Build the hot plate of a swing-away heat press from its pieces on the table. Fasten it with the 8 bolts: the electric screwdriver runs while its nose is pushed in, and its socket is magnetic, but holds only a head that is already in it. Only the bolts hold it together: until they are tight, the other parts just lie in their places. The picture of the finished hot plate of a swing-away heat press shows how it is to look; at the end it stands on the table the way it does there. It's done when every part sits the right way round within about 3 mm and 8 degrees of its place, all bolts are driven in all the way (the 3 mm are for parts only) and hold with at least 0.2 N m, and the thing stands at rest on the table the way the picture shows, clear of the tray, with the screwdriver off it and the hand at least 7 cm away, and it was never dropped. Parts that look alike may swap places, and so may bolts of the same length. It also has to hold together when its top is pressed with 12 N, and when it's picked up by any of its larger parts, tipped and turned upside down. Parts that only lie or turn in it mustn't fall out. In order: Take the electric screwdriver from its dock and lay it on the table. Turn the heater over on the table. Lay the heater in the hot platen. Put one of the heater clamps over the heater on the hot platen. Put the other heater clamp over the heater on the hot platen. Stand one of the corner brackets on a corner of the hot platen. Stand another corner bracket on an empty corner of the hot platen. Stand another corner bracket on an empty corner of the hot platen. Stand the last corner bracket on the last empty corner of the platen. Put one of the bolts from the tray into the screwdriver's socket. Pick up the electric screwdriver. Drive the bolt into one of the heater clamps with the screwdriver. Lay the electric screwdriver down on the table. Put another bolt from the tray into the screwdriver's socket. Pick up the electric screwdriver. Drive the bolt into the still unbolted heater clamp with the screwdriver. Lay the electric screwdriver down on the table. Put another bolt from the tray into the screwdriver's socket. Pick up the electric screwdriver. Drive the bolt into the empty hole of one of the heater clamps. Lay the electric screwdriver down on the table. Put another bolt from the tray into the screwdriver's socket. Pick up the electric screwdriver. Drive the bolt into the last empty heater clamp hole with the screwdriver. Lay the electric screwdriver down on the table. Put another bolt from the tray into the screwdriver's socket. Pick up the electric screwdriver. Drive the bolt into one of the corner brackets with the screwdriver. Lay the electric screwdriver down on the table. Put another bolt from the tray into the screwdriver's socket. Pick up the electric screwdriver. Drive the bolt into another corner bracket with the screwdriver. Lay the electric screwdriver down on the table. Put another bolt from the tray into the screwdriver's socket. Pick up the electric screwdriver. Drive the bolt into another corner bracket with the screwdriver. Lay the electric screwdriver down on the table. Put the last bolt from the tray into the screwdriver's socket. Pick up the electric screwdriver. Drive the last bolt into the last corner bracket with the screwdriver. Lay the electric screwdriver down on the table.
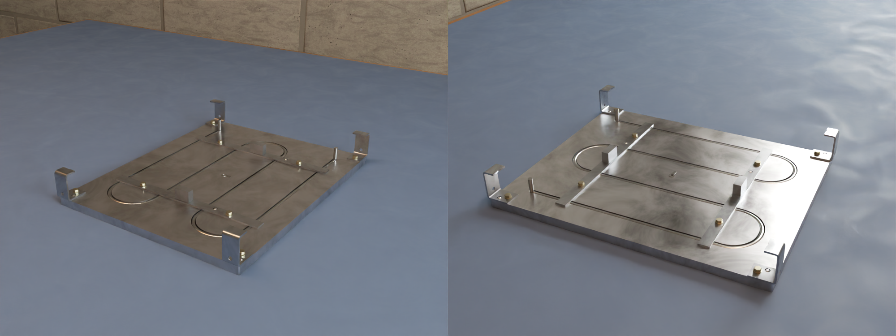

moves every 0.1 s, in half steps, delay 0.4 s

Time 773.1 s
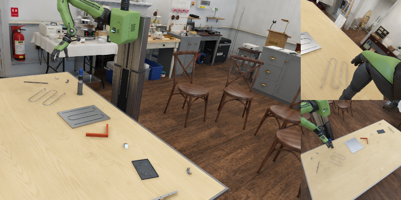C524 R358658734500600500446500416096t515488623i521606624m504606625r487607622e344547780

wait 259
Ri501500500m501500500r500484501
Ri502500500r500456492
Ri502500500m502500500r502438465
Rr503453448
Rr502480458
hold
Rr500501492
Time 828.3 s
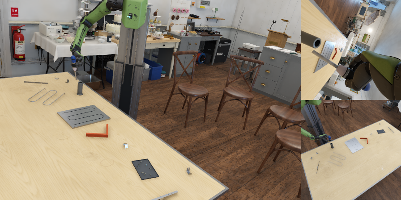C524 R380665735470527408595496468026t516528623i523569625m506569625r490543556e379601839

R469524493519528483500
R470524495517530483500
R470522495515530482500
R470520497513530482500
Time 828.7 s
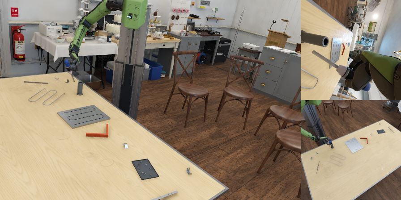C524 R371672733459546421587493451026t516528623i523569625m506569625r490543556e378602836

R472516497513530482500
R474516498511530482500
R474514496509532481500
R474514496507532481500i499487496
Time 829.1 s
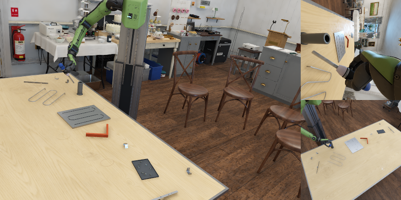C524 R364678732451561438573490433026t516528623i523569625m506569625r490543556e379604833

R476514498507532481500
R478514498505532481500
R478512498505532481500
R480510499505532481500t502525491
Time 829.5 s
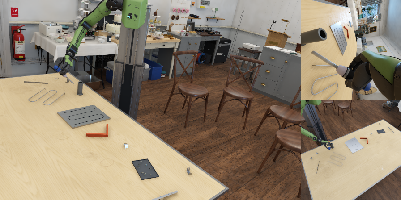C524 R358682733448573454555488418026t516528623i523569625m506569625r490543556e379606831

R480510499503532482500m499487495
R480510499503534482500
R480510497501534482500
R482508497501534482500
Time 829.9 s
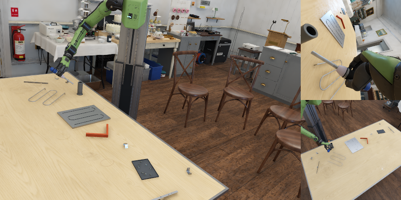C524 R353686733451582470533485407026t515528623i524569625m506569625r490543556e379608828

R482508499501534484500
R484506499499534484500
R484506499499534484500
R484506499497534483500
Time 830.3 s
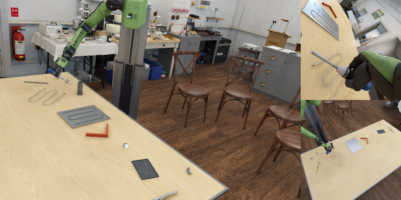C524 R349688734457588483507484402026t515528623i524569625m506569624r490543556e380609825

R484506499496534485500t503525491
R484506499496534485500
R484506499496534485500
R484504499496534487500
